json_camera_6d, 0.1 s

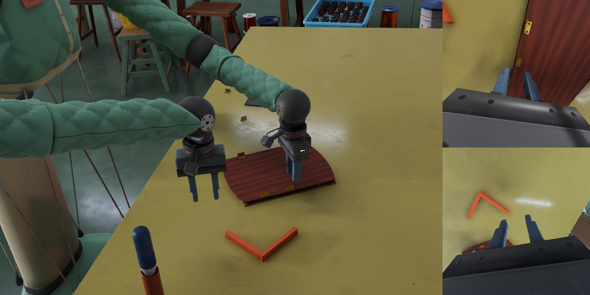R -37 110 1182, 9 84 53, -99 12 -1, 38. L 200 69 1393, 8 84 54, -27 -50 82, 30. Camera 1655, -9 -84 -54
{"right": {"position": [-0.037, 0.110, 1.182], "rotation": [0.071, 0.528, -0.846, -0.993, 0.117, -0.010], "gripper": 0.038}, "left": {"position": [0.200, 0.069, 1.393], "rotation": [-0.959, 0.214, -0.186, -0.271, -0.500, 0.823], "gripper": 0.030}}

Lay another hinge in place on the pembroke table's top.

{"right": {"position": [-0.037, 0.110, 1.182], "rotation": [0.071, 0.528, -0.846, -0.993, 0.117, -0.010], "gripper": 0.038}, "left": {"position": [0.198, 0.067, 1.396], "rotation": [-0.963, 0.211, -0.168, -0.254, -0.501, 0.827], "gripper": 0.034}}
